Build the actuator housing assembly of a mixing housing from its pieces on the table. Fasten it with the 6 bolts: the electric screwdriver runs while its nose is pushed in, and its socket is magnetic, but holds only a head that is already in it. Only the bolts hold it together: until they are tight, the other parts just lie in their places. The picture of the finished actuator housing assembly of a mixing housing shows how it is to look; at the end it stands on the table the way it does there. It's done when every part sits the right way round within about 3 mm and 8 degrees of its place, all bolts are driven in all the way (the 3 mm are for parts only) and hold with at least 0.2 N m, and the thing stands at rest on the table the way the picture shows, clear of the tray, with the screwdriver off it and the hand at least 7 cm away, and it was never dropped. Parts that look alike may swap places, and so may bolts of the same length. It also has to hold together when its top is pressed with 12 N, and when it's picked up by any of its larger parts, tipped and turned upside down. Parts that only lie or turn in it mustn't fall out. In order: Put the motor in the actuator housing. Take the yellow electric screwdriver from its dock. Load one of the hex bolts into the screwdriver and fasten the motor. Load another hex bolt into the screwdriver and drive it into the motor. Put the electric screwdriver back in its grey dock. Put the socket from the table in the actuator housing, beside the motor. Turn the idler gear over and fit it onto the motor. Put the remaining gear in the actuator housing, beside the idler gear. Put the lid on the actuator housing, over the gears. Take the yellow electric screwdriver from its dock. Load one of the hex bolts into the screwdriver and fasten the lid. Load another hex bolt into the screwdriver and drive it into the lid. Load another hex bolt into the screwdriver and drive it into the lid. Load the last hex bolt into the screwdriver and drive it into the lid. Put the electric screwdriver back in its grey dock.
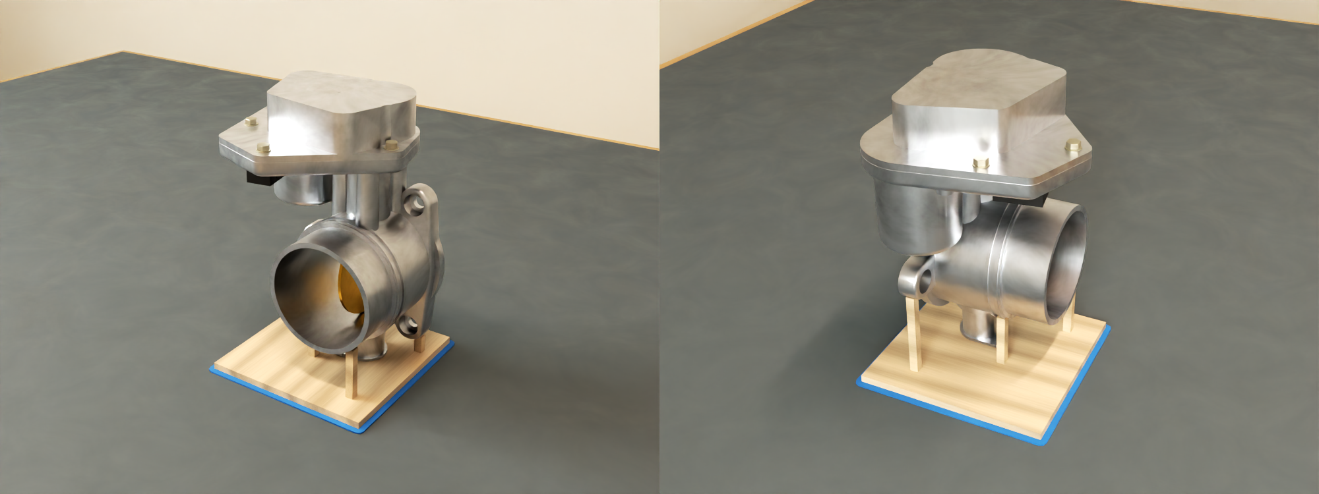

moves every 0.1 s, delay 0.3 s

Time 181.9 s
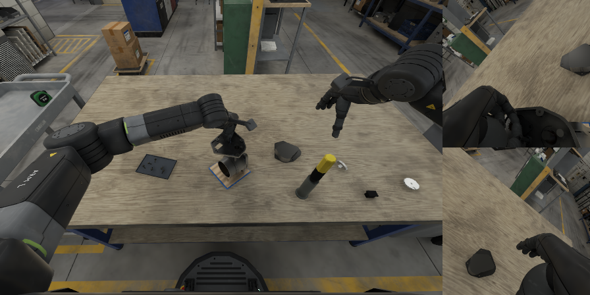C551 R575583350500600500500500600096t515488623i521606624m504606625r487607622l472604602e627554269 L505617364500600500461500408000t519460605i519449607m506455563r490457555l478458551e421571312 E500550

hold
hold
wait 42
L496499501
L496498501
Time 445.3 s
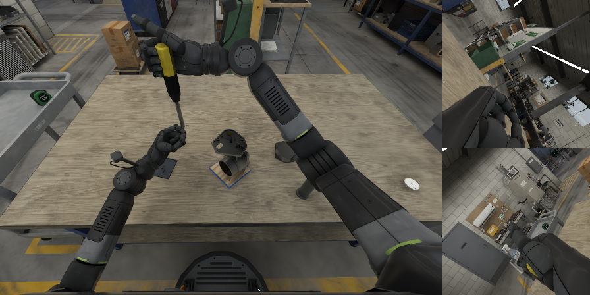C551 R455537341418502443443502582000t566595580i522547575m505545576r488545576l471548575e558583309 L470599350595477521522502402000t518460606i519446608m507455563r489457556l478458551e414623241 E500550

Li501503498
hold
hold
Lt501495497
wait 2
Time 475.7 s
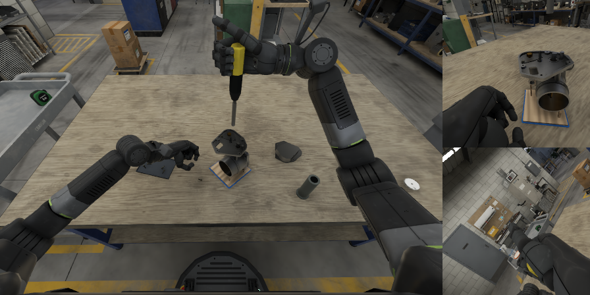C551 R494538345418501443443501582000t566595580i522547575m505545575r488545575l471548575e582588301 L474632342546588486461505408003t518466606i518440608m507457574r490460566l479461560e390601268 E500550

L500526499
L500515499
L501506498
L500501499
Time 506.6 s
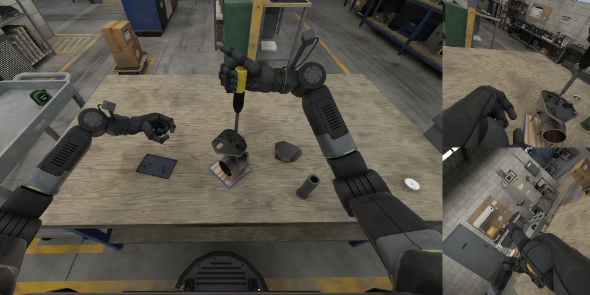C551 R498555350418500443443500582000t566595580i522547575m505545575r488545575l471548575e581595296 L456607355578556471465500406006t518468606i518437607m506457574r490460566l479461560e386593272 E500550

hold
hold
hold
hold
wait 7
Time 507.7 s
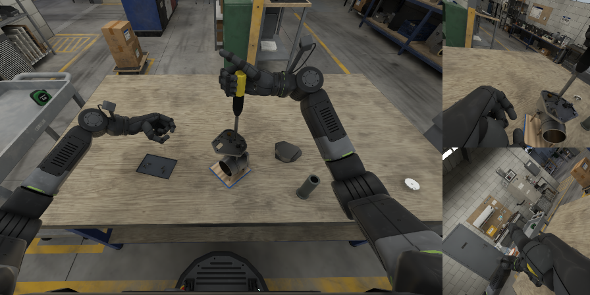C551 R497556350418500443443500582000t566595580i522547575m505545575r488545575l471548575e580595296 L456607355578555471465500406006t518468606i518437607m506457574r490460566l479461560e386593272 E500550

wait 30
R501500499
R501502500
R501503501
hold
hold
hold
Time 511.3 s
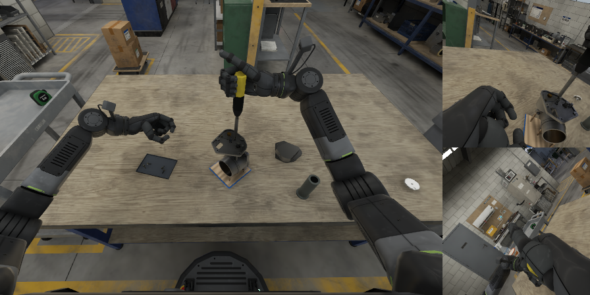C551 R497558351418500443443500582000t566595580i522547575m505545575r488545575l471548575e580596296 L456607355578555471465500406006t518468606i518437607m506457574r490460566l479461560e386593272 E500550

hold
hold
hold
hold
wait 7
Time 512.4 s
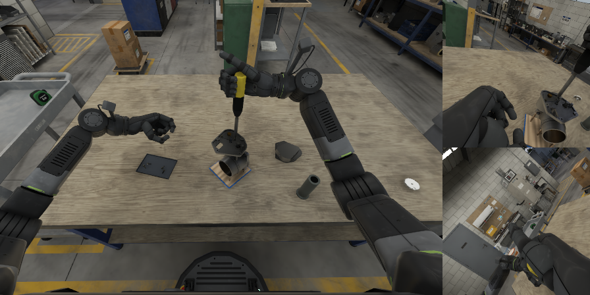C551 R497558351418500443443500582000t566595580i522547575m505545575r488545575l471548575e580596296 L456607355578555471465500406006t518468606i518437607m506457574r490460566l479461560e386593272 E500550

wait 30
R501499498
R501501498
R501503498
R501504498
R501504498
R501504498
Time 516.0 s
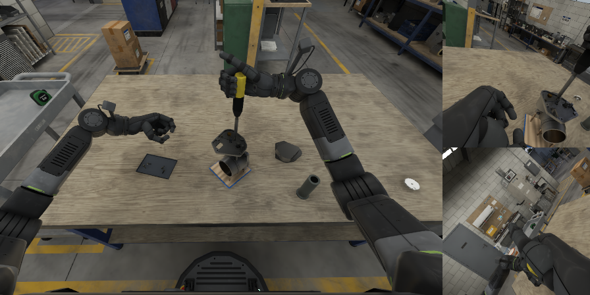C551 R497558351418500443443500582000t566595580i522547575m505545575r488545575l471548575e580596295 L456607355578555471465500406006t518468606i518437607m506457574r490460566l479461560e386593272 E500550

R501503498
hold
hold
hold
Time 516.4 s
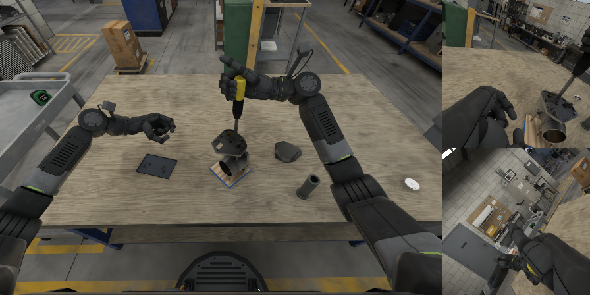C551 R498560351418500443443500582000t566595580i522547575m505545575r488545575l471548575e580597294 L456607355578555471465500406006t518468606i518437607m506457574r490460566l479461560e386593272 E500550

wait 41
R501500499
R501502499
R501504499
R501505499
R501505500
hold
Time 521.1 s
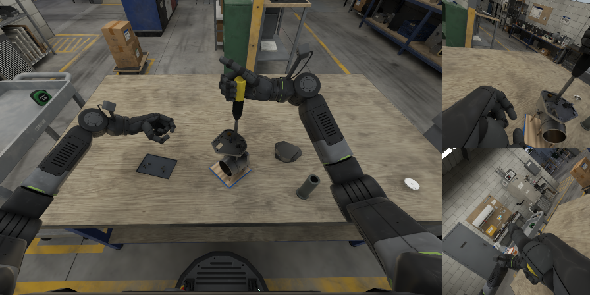C551 R498561351418501443443500582000t566595580i522547575m505545575r488545575l471548575e580597295 L456607355578555471465500406006t518468606i518437607m506457574r490460566l479461560e386593273 E500550

R501504500
R501504500
hold
R502504500
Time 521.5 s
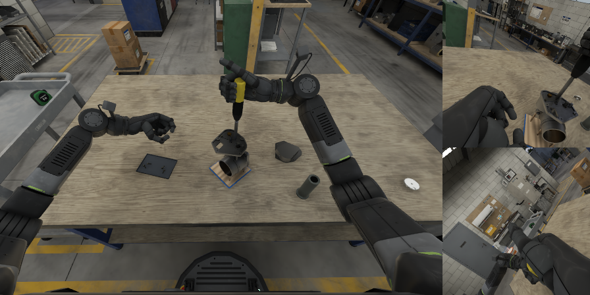C551 R497562351418502443443499582000t566595580i522547575m505545575r488545575l471548575e580597295 L456607355578555471465500406006t518468606i518437607m506457574r490460566l479461560e386594273 E500550

hold
hold
hold
hold
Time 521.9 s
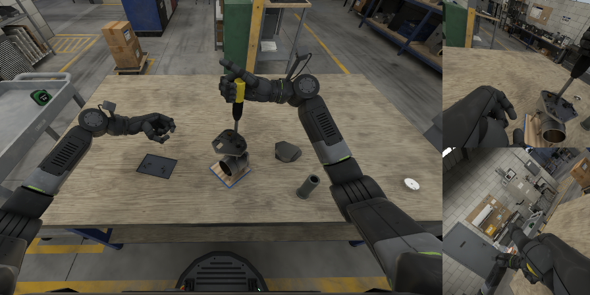C551 R497562351418502443443499582000t566595580i522547575m505545575r488545575l471548575e580597295 L456607355578555471465500406006t518468606i518437607m506457574r490460566l479461560e386594273 E500550

hold
hold
R501504499
hold
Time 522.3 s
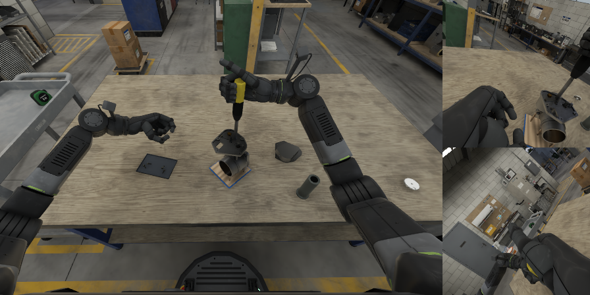C551 R498562351418502443443499582000t566595580i522547575m505545575r488545575l471548575e580597295 L456607355578555471465500406006t518468606i518437607m506457574r490460566l479461560e386594273 E500550

hold
hold
hold
hold
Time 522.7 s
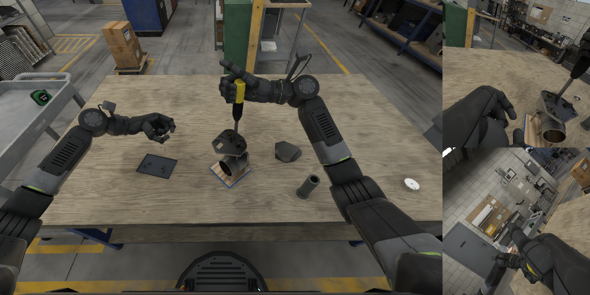C551 R498563351418502443443499582000t566595580i522547575m505545575r488545575l471548575e580598294 L456607355578555471465500406006t518468606i518437607m506457574r490460566l479461560e386593273 E500550

hold
R502503500
hold
R501504500
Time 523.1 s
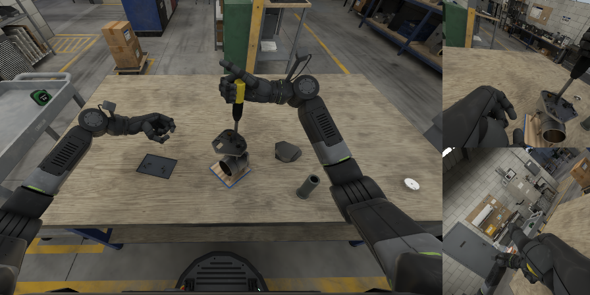C551 R497563351418502443443499582000t566595580i522547575m505545575r488545575l471548575e580598294 L456607355578555471465500406006t518468606i518437607m506457574r490460566l479461560e386593273 E500550

hold
R501503500
hold
hold
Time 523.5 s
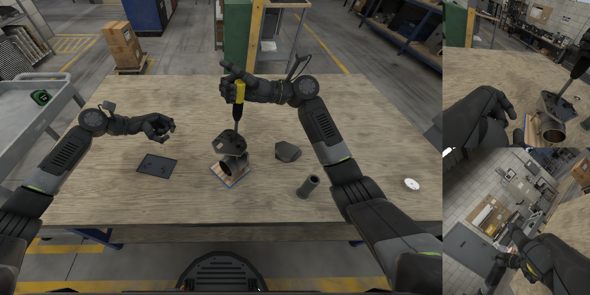C551 R498563351418502443443499582000t566595580i522547575m505545575r488545575l471548575e580598294 L456607355578555471465500406006t518468606i518437607m506457574r490460566l479461560e386593273 E500550

hold
R502503499
Rr500500497
Rl500499498
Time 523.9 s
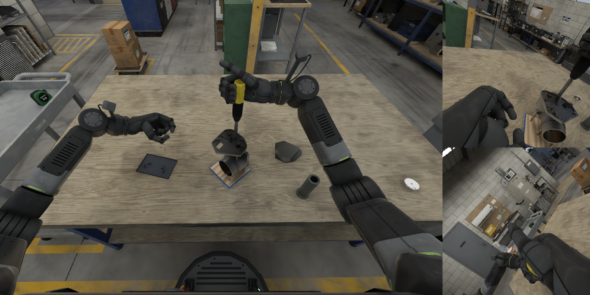C551 R497563351418502443443500582000t566595580i522546575m505545575r488545575l471547575e580598294 L456607355578555471465500406006t518468606i518437607m506457574r490460566l479461560e386593273 E500550

R501503500
hold
Re476515496
hold
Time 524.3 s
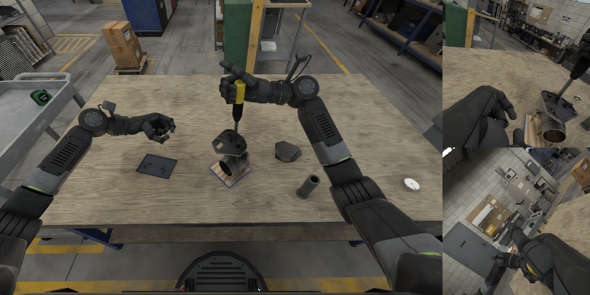C551 R498563351418502443443499582000t566595580i522546575m505545575r488545575l471547575e580598294 L456607355578555471465500406006t518468606i518437607m506457574r490460566l479461560e386593273 E500550

R501503499499500500500
hold
hold
hold
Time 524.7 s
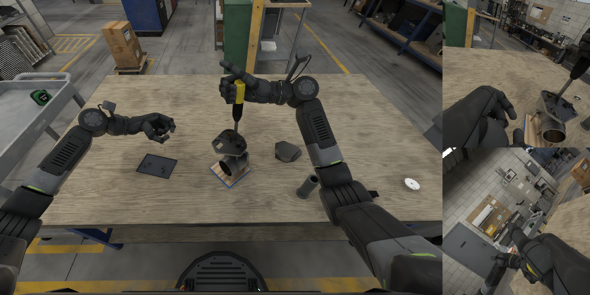C551 R498563351418502443443499582000t566595580i522546575m505545575r489544575l471547575e574601294 L456607355578555471465500406006t518468606i518437607m506457574r490460566l479461560e386593273 E500550

R501503500 L501499499
hold
hold
hold
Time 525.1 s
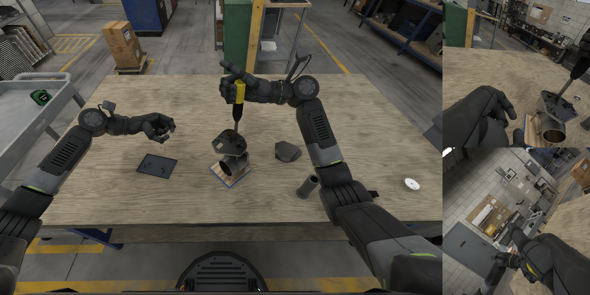C551 R498563351418502443443499582000t566595580i522546575m505545575r489544575l471547575e574601294 L456607355578555471465500406006t518468606i518437607m506457574r490460566l479461560e386593273 E500550

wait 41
R502501500
R502497499
R502491499
R501486498
R502478498
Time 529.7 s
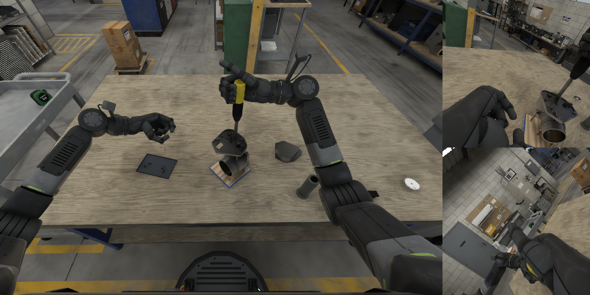C551 R498563351418502443443500582000t566595580i522546575m505545575r489544575l471547575e574601294 L456607355578555471465500406006t518468606i518437607m506457574r490460566l479461560e386593273 E500550

R503467496
R511467494501503499500
R526473490501509500500
R542485485500515500500
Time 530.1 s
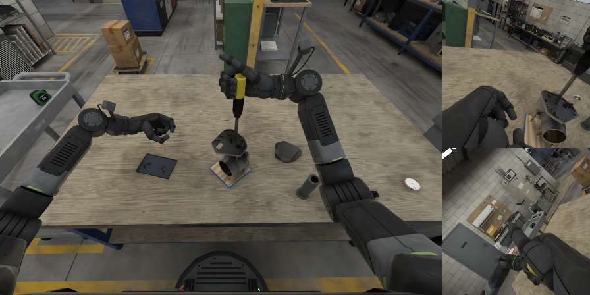C551 R498557350418501443443500582000t566595580i522546575m505545575r489544575l471547575e574599294 L456607354578555471465500406006t518468606i518437607m506457574r490460566l479461560e386593272 E500550

R552496481500519500500
R554503479500520499500
R555509479501521499500
R553511480501520500500
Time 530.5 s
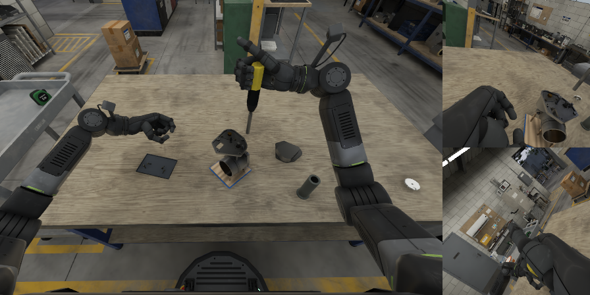C551 R508549347411501454454500589000t566595580i522546575m505545575r489544575l471547575e582599292 L456607354578555471465500406006t518468606i518437607m506457574r490460566l479461560e386593272 E500550

R553513480501520500500
R552513480500520500500
R552514480500520499500
R552515480500519500500
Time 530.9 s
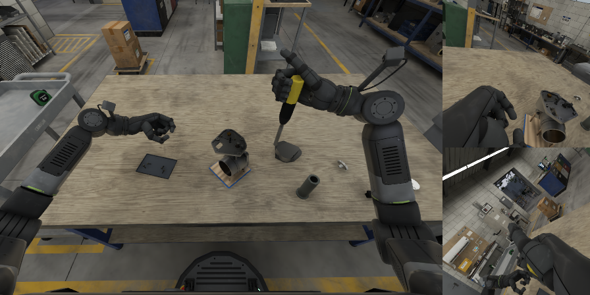C551 R531553340401501484484499599000t566595580i522546575m505545575r489544575l471547575e601605267 L456607355578555471465500406006t518468606i518437607m506457574r490460566l479461560e386593273 E500550

R552517480500520500500
R547519481500518500500
R538524485500515499500
R525527491500509499500
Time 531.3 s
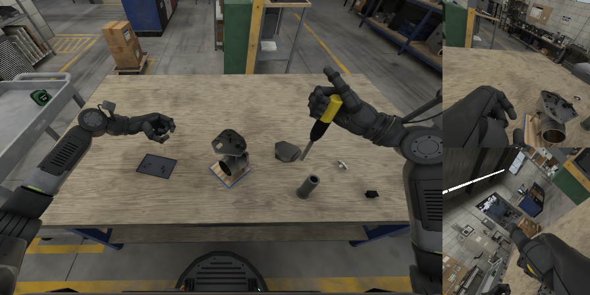C551 R551559334401501511511500599000t566595580i522546575m505545575r489544575l471547575e607608243 L456607355578555471465500406006t518468606i518437607m506457574r490460566l479461560e386593273 E500550

R511527497500505499500
R503521500
R499511501500500500500
hold
